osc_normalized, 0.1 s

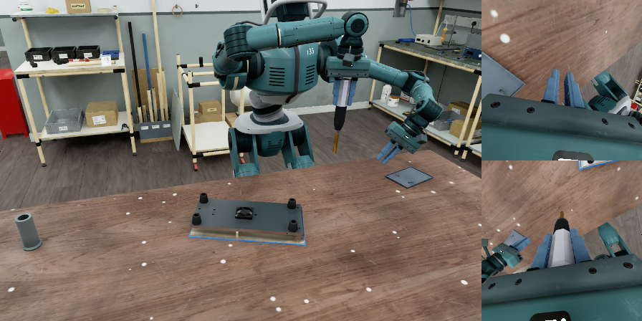R 429 19 333, 0 0 -100, -35 -94 0, 29. L 397 232 97, -16 -52 -84, -48 -70 53, 11. Base. Camera 1293 -551 656, -85 26 -47, 29 96 1

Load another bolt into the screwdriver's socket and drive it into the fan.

[0.000, 0.000, 0.000, 0.000, 0.000, 0.000, 1.00, -0.029, 0.095, -0.019, 0.152, 0.029, 0.179, 0.80, 0.000, 0.000, 0.000]
